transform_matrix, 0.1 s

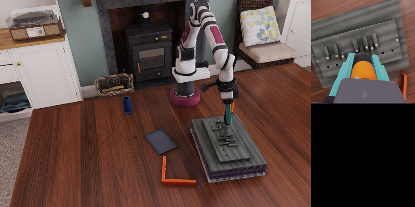R 448 20 962, 8 15 -98, 89 -46 0, 30. Camera 1127 -416 1604, -79 17 -59, 25 97 -5
matrix: 0.448 0.890 0.080 0.448 0.877 -0.455 0.154 0.020 0.174 0.001 -0.985 0.962; gripper: 0.030

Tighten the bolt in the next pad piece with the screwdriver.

matrix: 0.447 0.891 0.081 0.448 0.877 -0.454 0.156 0.020 0.176 0.002 -0.984 0.961; gripper: 0.000
